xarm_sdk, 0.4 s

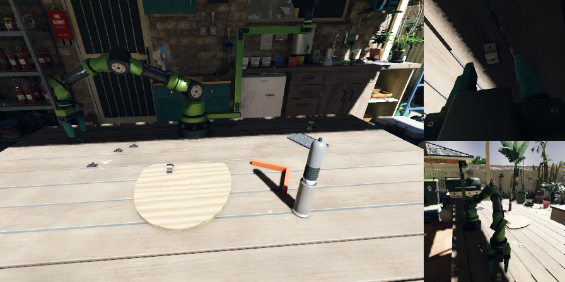R 35 -548 47, 0 0 -100, -95 30 0, 57. Camera 906 29 422, -88 5 -47, 7 100 -2
arm.set_servo_cartesian([35.3, -547.5, 47.1, 179.9, -0.1, -107.3])
arm.set_gripper_position(515)

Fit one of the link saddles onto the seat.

arm.set_servo_cartesian([35.9, -548.3, 45.1, 179.8, -0.2, -107.3])
arm.set_gripper_position(437)
